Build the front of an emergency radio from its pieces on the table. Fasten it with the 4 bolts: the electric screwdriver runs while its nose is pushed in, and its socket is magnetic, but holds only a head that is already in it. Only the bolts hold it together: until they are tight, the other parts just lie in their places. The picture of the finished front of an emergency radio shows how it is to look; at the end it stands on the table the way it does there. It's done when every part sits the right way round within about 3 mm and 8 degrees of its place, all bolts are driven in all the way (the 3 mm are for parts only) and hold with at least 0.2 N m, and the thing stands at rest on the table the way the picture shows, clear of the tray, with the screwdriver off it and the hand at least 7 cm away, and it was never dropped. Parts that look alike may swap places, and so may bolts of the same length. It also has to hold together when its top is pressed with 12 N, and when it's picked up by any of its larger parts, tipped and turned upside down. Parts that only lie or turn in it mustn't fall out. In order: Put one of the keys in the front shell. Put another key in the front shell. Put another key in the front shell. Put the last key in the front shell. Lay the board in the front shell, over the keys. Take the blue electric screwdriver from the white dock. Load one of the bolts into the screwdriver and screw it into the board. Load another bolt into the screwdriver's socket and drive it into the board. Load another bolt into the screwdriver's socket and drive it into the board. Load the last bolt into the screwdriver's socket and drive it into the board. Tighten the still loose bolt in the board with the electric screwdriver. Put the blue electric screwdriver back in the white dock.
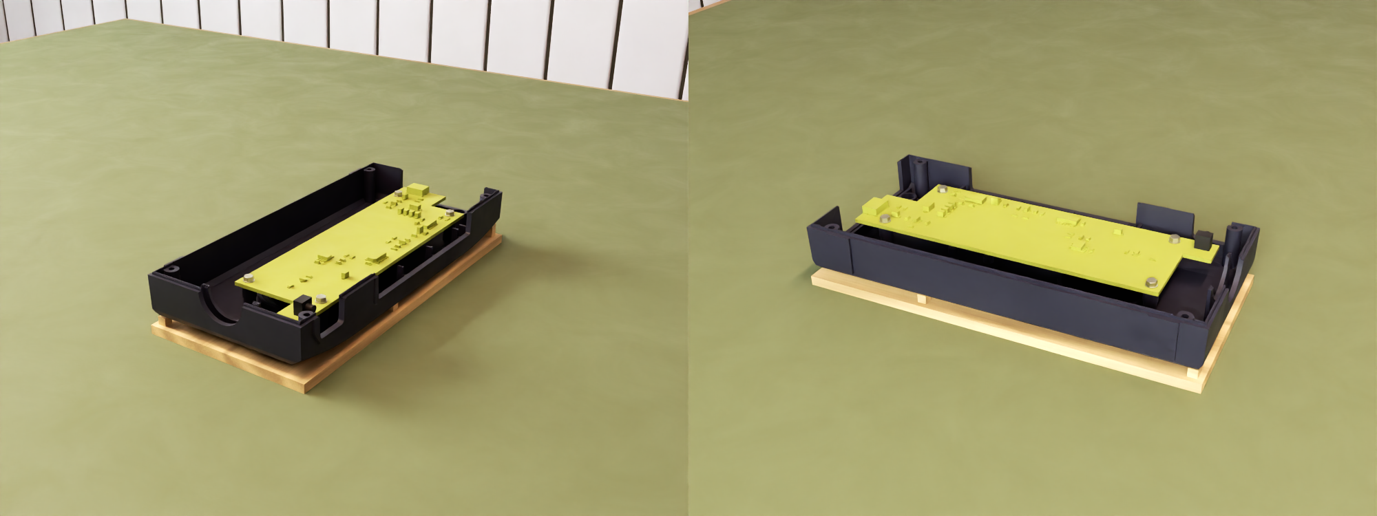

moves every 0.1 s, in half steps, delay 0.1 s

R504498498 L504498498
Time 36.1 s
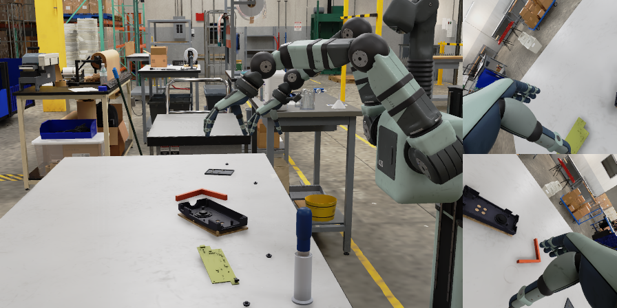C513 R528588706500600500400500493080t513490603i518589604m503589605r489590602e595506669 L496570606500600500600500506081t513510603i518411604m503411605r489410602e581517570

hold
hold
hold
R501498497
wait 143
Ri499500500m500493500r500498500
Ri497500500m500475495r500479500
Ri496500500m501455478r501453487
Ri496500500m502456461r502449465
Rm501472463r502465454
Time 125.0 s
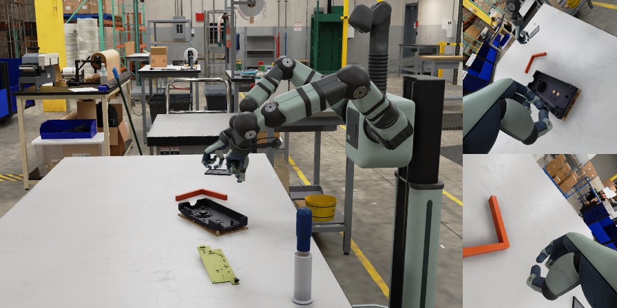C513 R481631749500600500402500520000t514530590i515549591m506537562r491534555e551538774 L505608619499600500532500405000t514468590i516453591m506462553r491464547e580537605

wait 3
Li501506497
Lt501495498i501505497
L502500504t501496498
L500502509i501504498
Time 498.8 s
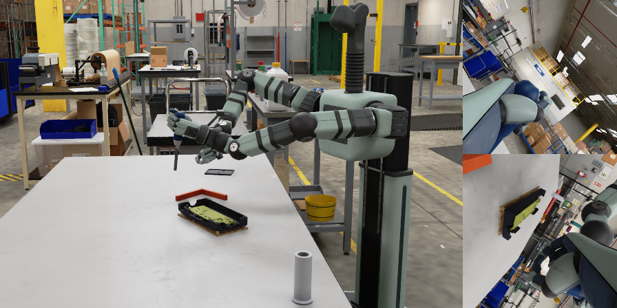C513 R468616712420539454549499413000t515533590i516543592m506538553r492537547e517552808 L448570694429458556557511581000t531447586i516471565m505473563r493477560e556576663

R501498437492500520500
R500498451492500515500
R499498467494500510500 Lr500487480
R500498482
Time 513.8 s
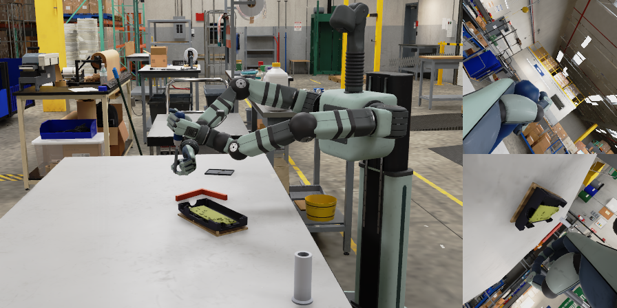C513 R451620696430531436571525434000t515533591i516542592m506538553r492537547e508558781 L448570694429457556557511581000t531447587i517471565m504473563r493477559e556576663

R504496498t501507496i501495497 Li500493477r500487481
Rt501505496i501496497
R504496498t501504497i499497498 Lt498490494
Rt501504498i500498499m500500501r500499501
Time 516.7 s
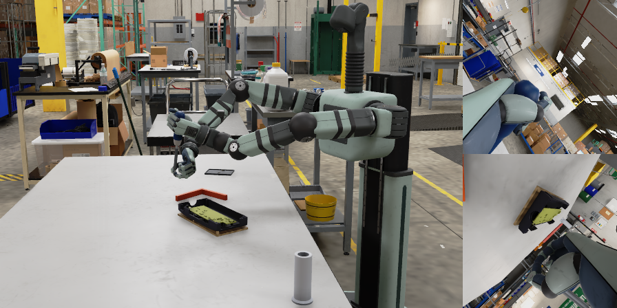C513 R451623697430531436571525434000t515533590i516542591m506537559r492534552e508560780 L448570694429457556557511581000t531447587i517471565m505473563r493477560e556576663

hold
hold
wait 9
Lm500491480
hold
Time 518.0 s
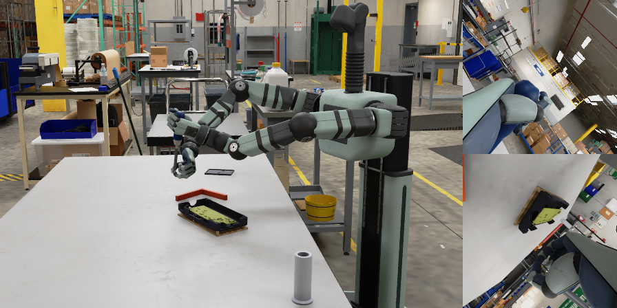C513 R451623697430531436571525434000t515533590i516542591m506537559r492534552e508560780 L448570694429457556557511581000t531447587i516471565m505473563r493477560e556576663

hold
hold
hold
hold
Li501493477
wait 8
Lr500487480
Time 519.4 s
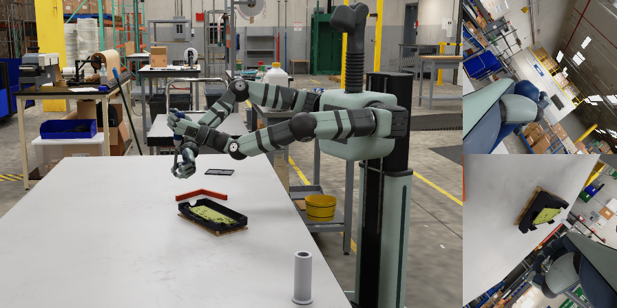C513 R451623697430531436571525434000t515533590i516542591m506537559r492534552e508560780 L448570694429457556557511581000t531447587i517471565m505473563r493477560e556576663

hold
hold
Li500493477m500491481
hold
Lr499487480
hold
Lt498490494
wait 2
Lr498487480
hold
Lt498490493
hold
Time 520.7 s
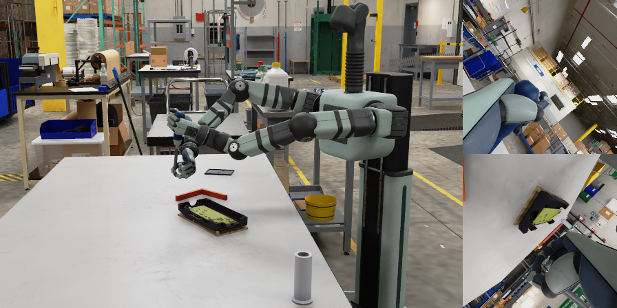C513 R451623697430531436571525434000t515533590i516542591m506537559r492534552e508560780 L448570694429457556557511581000t531447587i516471565m504473563r493477559e556576663

hold
hold
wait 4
Lr499487481
Li501493477
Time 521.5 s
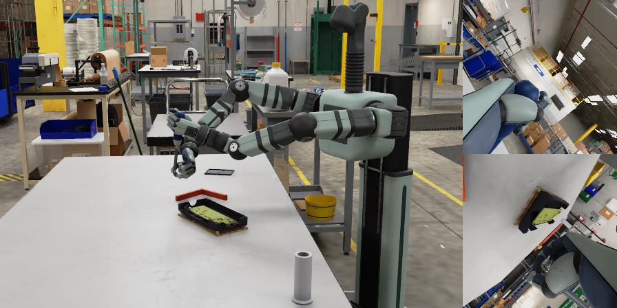C513 R451623697430531436571525434000t515533590i516542591m506537559r492534552e508560780 L448570694429457556557511581000t531447586i516471565m504473563r493477560e556576663

Lt497490494
hold
hold
Lm501491481
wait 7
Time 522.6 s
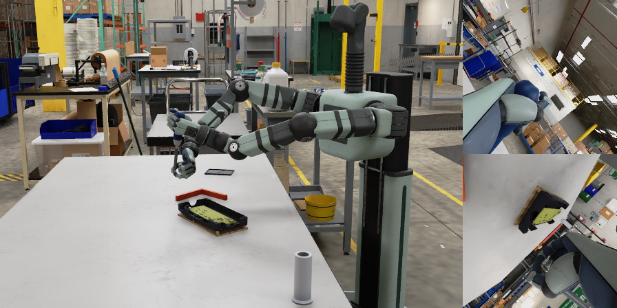C513 R451623697430531436571525434000t515533590i516542591m506537559r492534552e508560780 L448570694429457556557511581000t531447587i517471565m505473563r493477560e556576663

Li500493477
hold
hold
Lm500491481
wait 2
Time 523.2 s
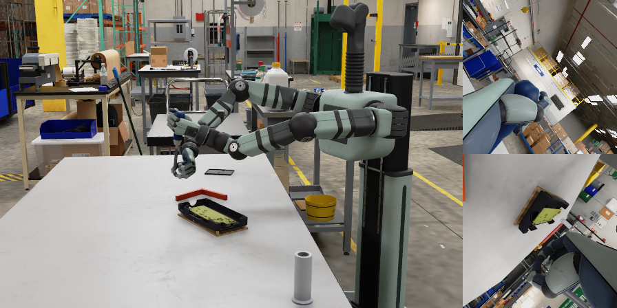C513 R451623697430531436571525434000t515533590i516542591m506537559r492534552e508560780 L448570694429457556557511581000t531447587i516471565m505473563r493477560e556576663

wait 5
Lr500487480
Lt498490494
hold
hold
hold
hold
L506496499t498490493r499487481
R506498504t500499501i500501500m500500501r500500501 L509496496i501493477
R511498508t499496501i499505500m500500502r500499503 L513494491499500498500
R512498521t500494501i499508500r500499503 L517494485497502499500
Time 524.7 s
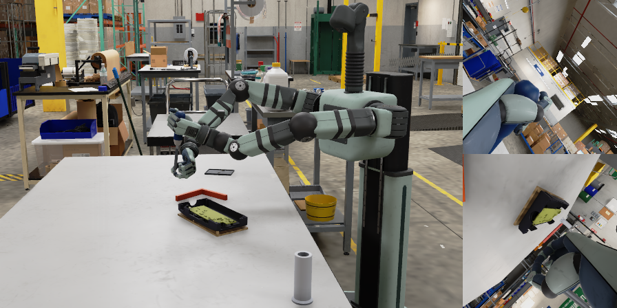C513 R451623697430531436571525434000t515533590i516542591m506537559r492534552e508560781 L448570694429457556557511581000t531447586i516471565m505473563r493477560e556576663

R515500535i499508500m500500503r500500503 L521494483497502499500r498487480
R515500548t500497500 L523496480496502497500
R515500553500502500500r500500501 L529496477495502498500
R515496539502506495500 L534498470495502498500
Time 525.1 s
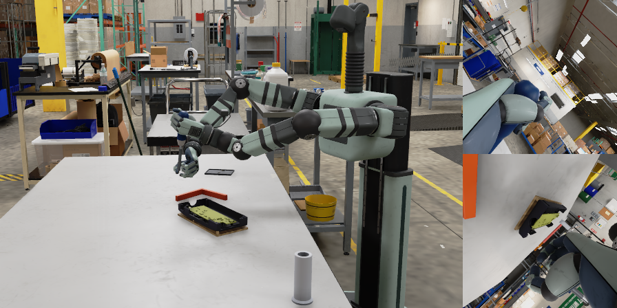C513 R453624704430531436571525434003t515528591i515551591m506537562r492534555e509557786 L452569690429459557558512580000t531447586i517471565m505473563r493477559e558573657

R519494520504510489500 L538500464494502496500e523488455
R522492494506516481500 L539502461494502496500
R524488472508520476500 L541502460494502496500
R525488461507522474500 L542504462494504496500i500493477
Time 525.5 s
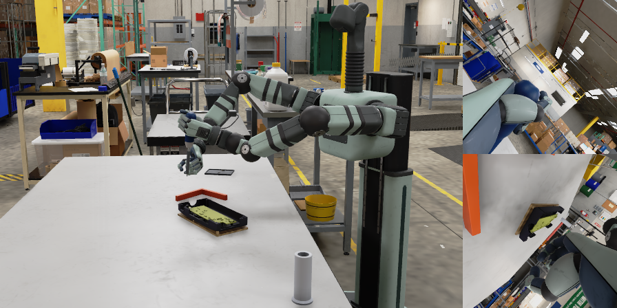C513 R456623709428538442567521429004t515527590i515551591m506537562r492534556e511552790 L459570683429463560559514579000t531447586i517471565m505473563r493477559e563569647

R527490456507522474500 L542506462494504496500t497490494
R528492453507522472500 L542508464494502496500
R525494452506522471500 L540510463495502498500
R528496453505522469500 L540510463495502498500
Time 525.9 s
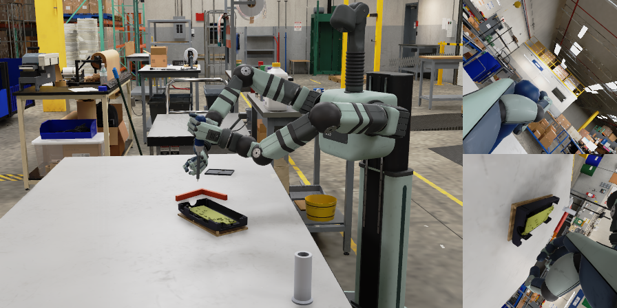C513 R461622700429555457558512420004t515527590i515551591m506537562r492534556e512546783 L467572675429468563561516578000t531447586i516471565m505473563r493477559e569565639

R528496453505522469500 L542512464494504496500
R526496454503520470500 L542510464494504496500
R523498455501520470500 L540510463492502497500
R523500455501520470500 L538514464492502497500
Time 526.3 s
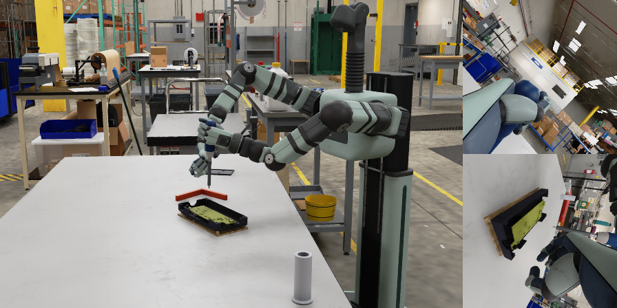C513 R467622690438572469547503412004t515527590i515551591m506537562r492534556e514543774 L475575667430472565563518576000t531447587i516471565m505473563r493477559e575563632

R523500455498520470500 L539516465494502496500r499487481
R523500455498518468500 L541518465494502496500
R522500454496518469500e494526470 L539520465495502498500
R524504453494518470500 L533522473495502498500
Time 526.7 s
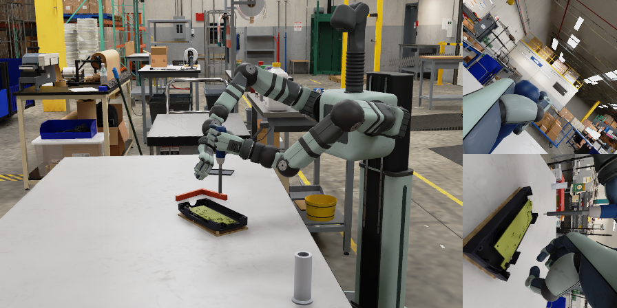C513 R471623681452585477533493406004t515527590i515551591m506537562r492534556e514545767 L483579659430477567564520574000t531447587i516471565m505473563r493477559e582562626

R526508454493516468500 L527526478495502498500
R525508455493516468500 L521524483
R525510455491516469500 L515526486496502497500m500491480
R523512455490516469500 L512522492
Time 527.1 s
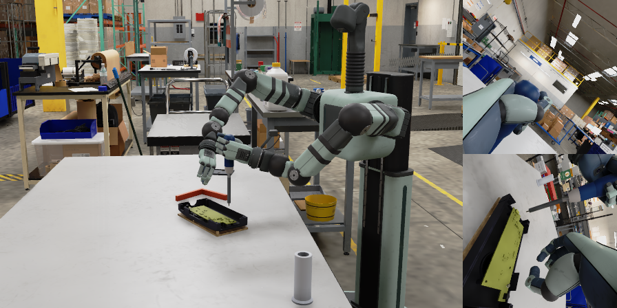C513 R477625670471593478517483403004t515527590i515551591m506537562r492534556e513550761 L489585653430479569565521573000t531447587i516471565m505473563r493477559e586564622

R525512455487514469500 L508520498
R524514457486514471500 L504516503
R522516463488512475500 L502510504
R518512473491508482500 L502508504
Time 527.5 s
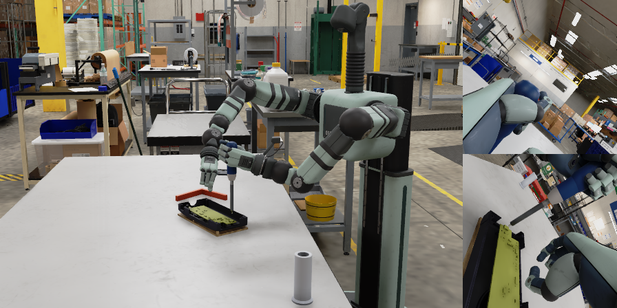C513 R482628660490596472501472404004t515527590i515551591m506537562r492534556e512558756 L491590652430480569566521572000t531447587i516471565m505473563r493477559e586567622

R512508483493504490500 L504506503m500491481
R507502492496502495500
hold
Li501493477
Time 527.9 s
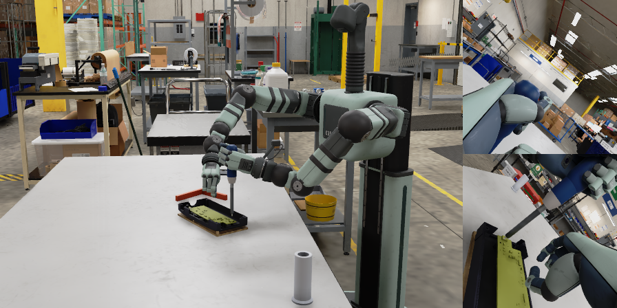C513 R485631655498595468494468405004t515527590i515551591m506537562r492534556e511563754 L491592652431480569566521572000t531447587i516471565m504473563r493477559e586569622

Lr500487481
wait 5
Lr499487481
hold
hold
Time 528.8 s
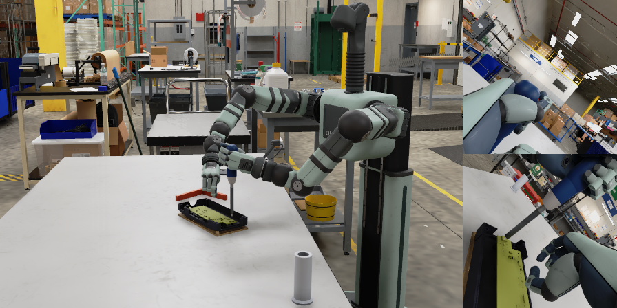C513 R485631655498595468494468405004t515527590i515551591m506537562r492534556e511563754 L491592652431480569566521572000t531447587i517471565m504473563r493477560e586569622

hold
Lr498487481
Li500493477
hold
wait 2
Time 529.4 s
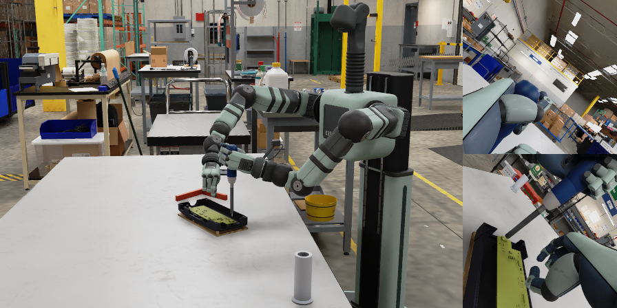C513 R485631655498595468494468405004t515527590i515551591m506537562r492534556e511563754 L491592652431480569566521572000t531447587i516471565m504473563r493477559e586569622

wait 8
Lm501491481
Lr499487481
hold
hold
hold
Lt498490494
hold
hold
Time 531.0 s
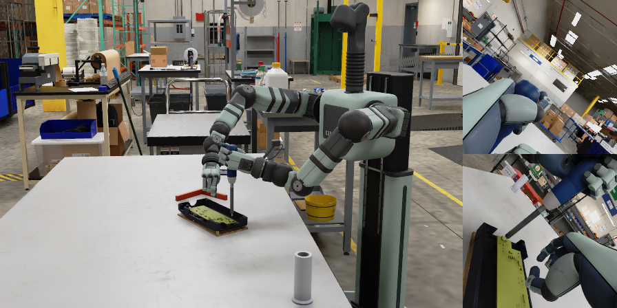C513 R485631655498595468494468405004t515527590i515551591m506537562r492534556e511563754 L491592652431480569566521572000t531447587i516471565m505473563r493477559e586569622

Li501493477m500491481
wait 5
L501498502r500487480
L501500502
L501504502500500500500
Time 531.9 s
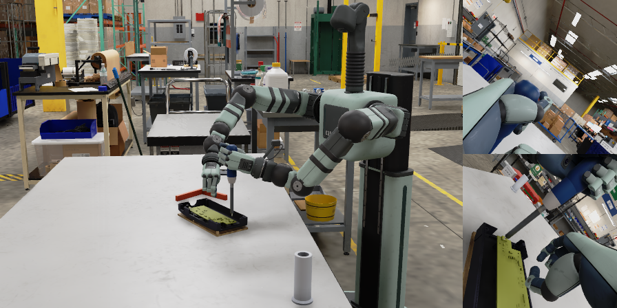C513 R485631655498595468494468405004t515527590i515551591m506537562r492534556e511563754 L491592652430480569566521572000t531447587i517471565m505473563r493477559e586569622

L502508499502500499500t497490493
L501510497
L502508499
L501504502i500493477r499487481
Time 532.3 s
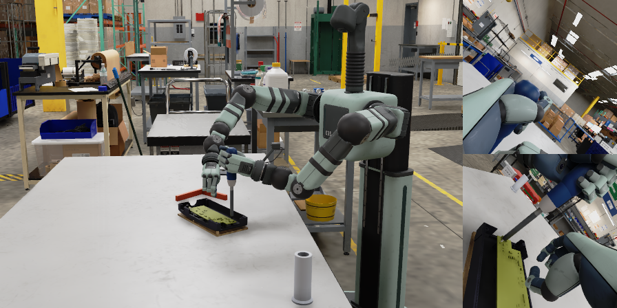C513 R485631655498595468494468405004t515527590i515551591m506537562r492534556e511563754 L491594651430480569566520572000t531446586i517471565m505473563r493477559e585570622

hold
hold
L502498504
Lr498487480
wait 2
L502498504
L502500504
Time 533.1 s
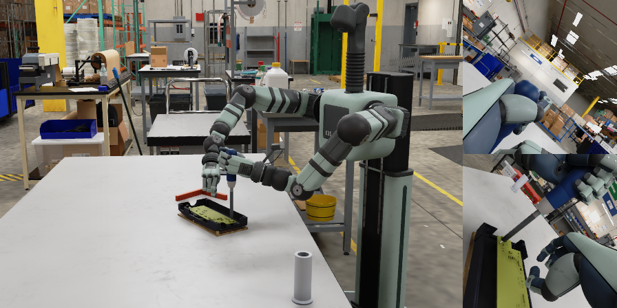C513 R485631655498595468494468405004t515527590i515551591m506537562r492534556e511563754 L490595651430480569566520572000t531446586i516471565m505473563r493477559e585571622

L502500504
hold
L502498504
hold
L504500503
hold
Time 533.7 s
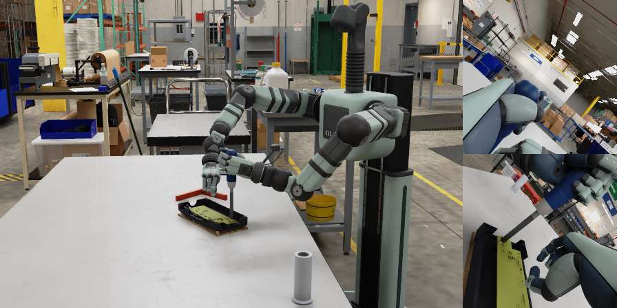C513 R485631655498595468494468405004t515527590i515551591m506537562r492534556e511563754 L490595651430480569566520572000t531446586i516471565m505473563r493477559e585572622

hold
L501498502
hold
L501498502
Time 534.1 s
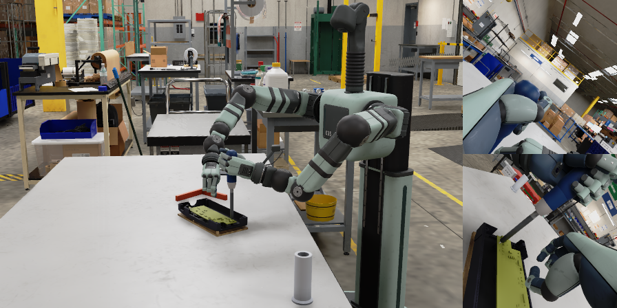C513 R485631655498595468494468405004t515527590i515551591m506537562r492534556e511563754 L491596651430480569566520572000t531446586i516471565m505473563r493477559e585572622

L499498503r499487481
L500500504
hold
L504498505
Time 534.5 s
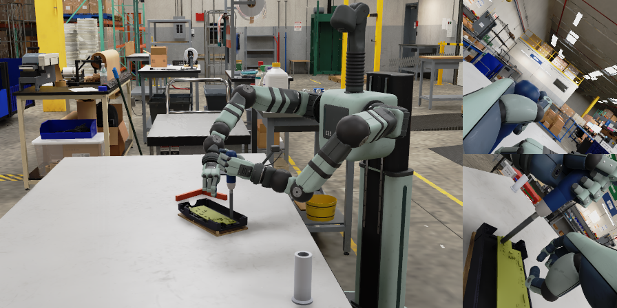C513 R485631655498595468494468405004t515527590i515551591m506537562r492534556e511563754 L490596651430480569566520572000t531446586i516471565m505473563r493477559e584572623

hold
L504498503
L503498501
L503500501
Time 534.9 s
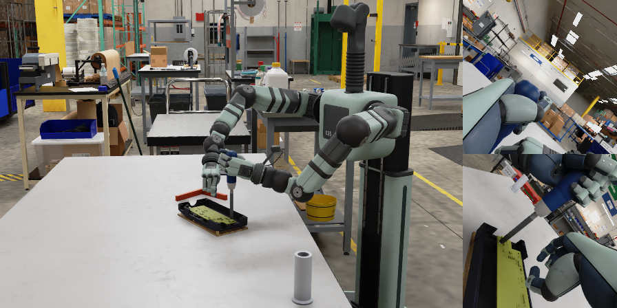C513 R485631655498595468494468405004t515527590i515551591m506537562r492534556e511563754 L491596651430480569566520572000t531446586i516471565m505473563r493477559e585572622

L502500499
L500500500
L498498501
L499498503
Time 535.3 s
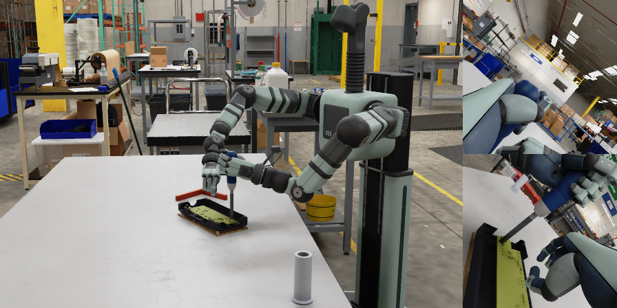C513 R485630655498595468494468405004t515527590i515551591m506537562r492534556e511563754 L491596651430480569566520572000t531446586i516471565m505473563r493477560e585573622

L500498504
L503498505
Li501493477
hold
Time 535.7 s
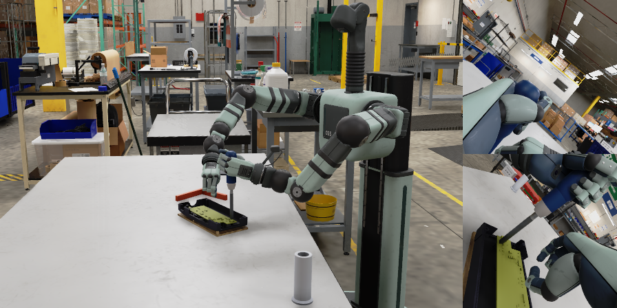C513 R485631655498595468494468405004t515527590i515551591m506537562r492534556e511563753 L490596651430480569566520572000t531446586i516471565m505473563r493477559e584572623

L503498501
L503498501500500500500r500487481
hold
hold
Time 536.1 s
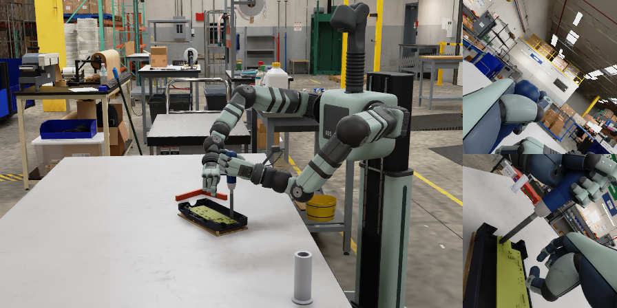C513 R485631655498595468494468405004t515527590i515551591m506537562r492534556e511563753 L490596651430480569566520572000t531446586i517471565m505473563r493477560e585572622

hold
Lr499487481
Lm500491482
hold
hold
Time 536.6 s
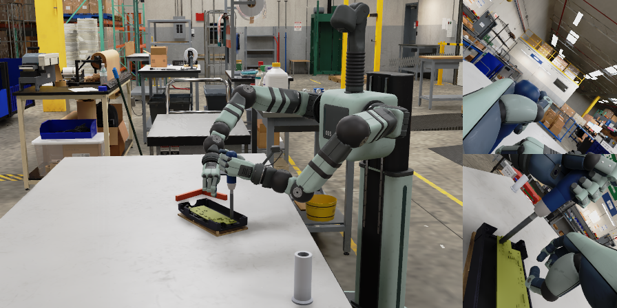C513 R485631655498595468494468405004t515527590i515551591m506537562r492534556e511563754 L490596651430480569566520572000t531446586i516471565m505473563r493477560e585572622

Li500493477
L501496502r498487481
L503494501
L503494501
hold
L501498502
hold
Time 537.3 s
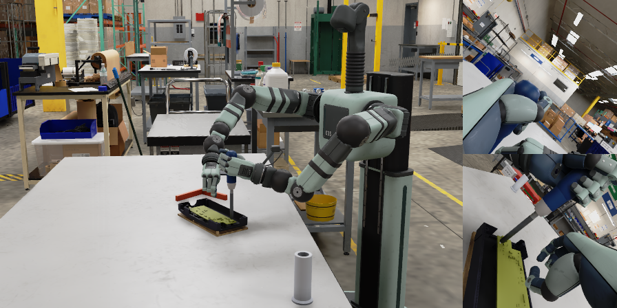C513 R485631655498595468494468405004t515527590i515551591m506537562r492534556e511563754 L490596651430480569566520573000t531446586i516471565m505473563r493477559e585572622

hold
L500500504
hold
hold
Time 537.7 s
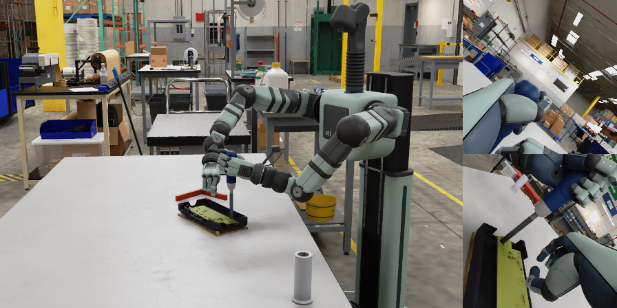C513 R485631655498595468494468405004t515527590i515551591m506537562r492534556e511563754 L490596651430480569566520572000t531446586i516471565m505473563r493477559e585572623

hold
hold
hold
Lr499487481
L503498501
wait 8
Li501493477
L502498504
L504498505
hold
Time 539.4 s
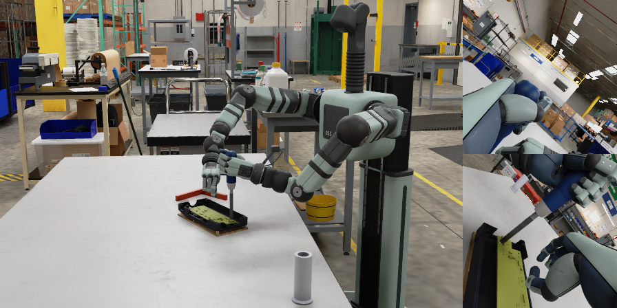C513 R485631655498595468494468405004t515527590i515551591m506537562r492534556e511563754 L490596651430480569566520572000t531446586i517471565m505473563r493477560e585572622

L503498505
L503496505
hold
L501496502
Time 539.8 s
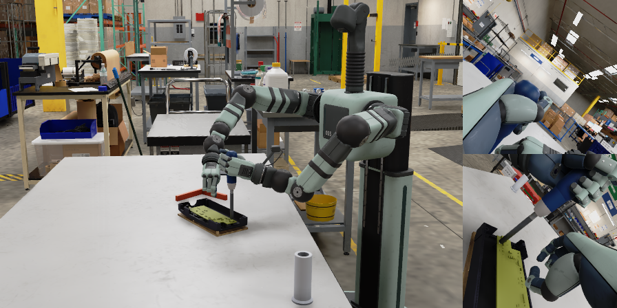C513 R485631655498595468494468405004t515527590i515551591m506537562r492534556e511563754 L491596651430480569566520572000t531446586i517471565m505473563r493477560e585572622

Lr500487481
L498498501
hold
L501500502
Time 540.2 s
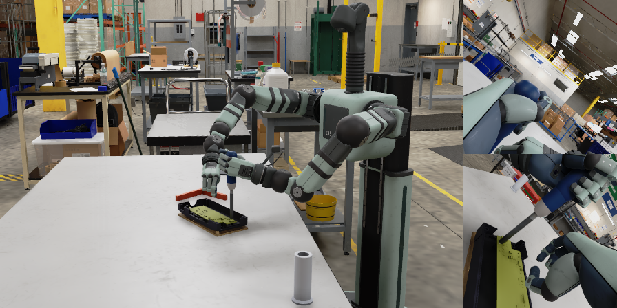C513 R485631655498595468494468405004t515527590i515551591m506537562r492534556e511563754 L490596651430480569566520572000t531446586i517471565m505473563r493477560e584572623

hold
L504500503i500493477r499487481
hold
L504500505
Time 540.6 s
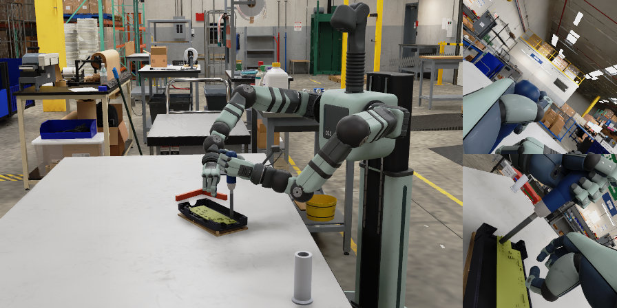C513 R485631655498595468494468405004t515527590i515551591m506537562r492534556e511563754 L490596651430480569566520572000t531446586i517471565m505473563r493477560e584572623

hold
L502500504r498487481
L499498503
hold
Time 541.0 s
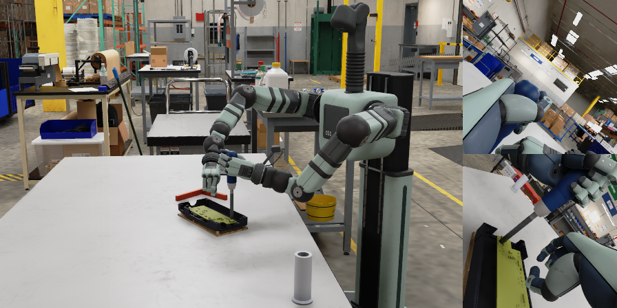C513 R485631655498595468494468405004t515527590i515551591m506537562r492534556e511563754 L491596651430480569566520572000t531446586i516471565m505473563r493477560e584572623

L500498500
L500496500
hold
L503496501
hold
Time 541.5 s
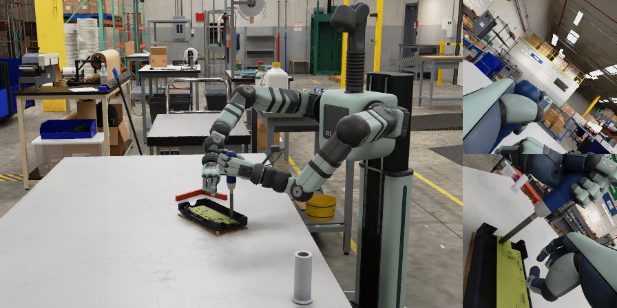C513 R485631655498595468494468405004t515527590i515551591m506537562r492534556e511563753 L490596651430480569566520573000t531446586i516471565m505473563r493477559e584572623

L504496503
hold
L503498505
Lr499487481
L502500504
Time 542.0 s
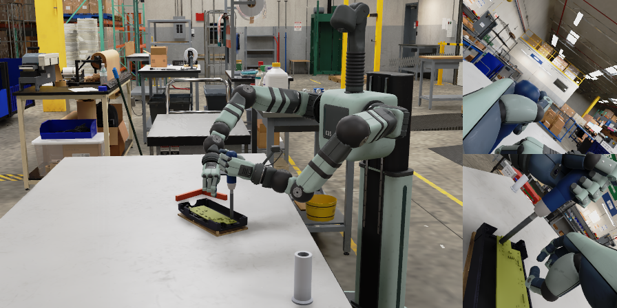C513 R485631655498595468494468405004t515527590i515551591m506537562r492534556e511563754 L491596651430480569566520573000t531446586i516471565m505473563r493477559e585572623

L501500502
hold
hold
hold
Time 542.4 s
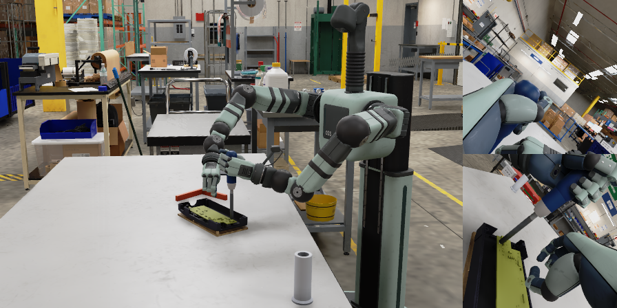C513 R485630655498595468494468405004t515527590i515551591m506537562r492534556e511563754 L490596651430480569566520572000t531446586i516471565m505473563r493477559e584572623

hold
Le490500507
Re499510498
hold
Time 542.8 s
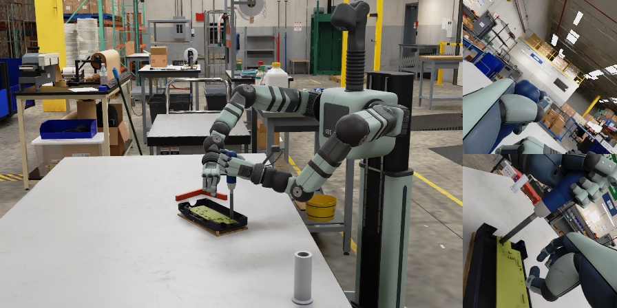C513 R485630655498595468495468406004t515527590i515551591m506537562r492534556e511563753 L490596651430480569566520572000t531446586i516471565m505473563r493477559e584572623

Li501493477
hold
hold
hold
